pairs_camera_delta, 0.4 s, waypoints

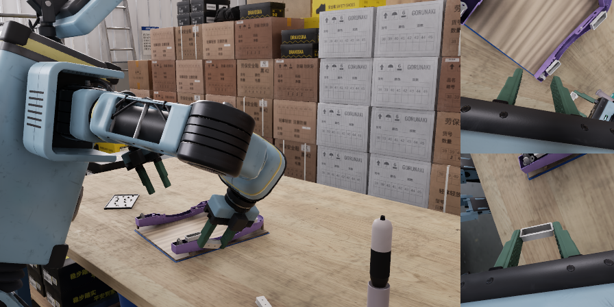R -41 205 1021, -46 79 40, 80 17 58, 49. L -197 90 1214, 41 91 4, 84 -36 -42, 46. Base. Camera 514, -2 -98 -22

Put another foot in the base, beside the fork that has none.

R: position x=-75 y=-46 z=+115 rotation rx=+18.4 ry=-18.0 rz=+3.0 grip=-4 | L: position x=+0 y=+0 z=+1 rotation rx=-0.2 ry=-0.1 rz=-0.1 | base forward=+0 left=+0 turn_left=+0.0
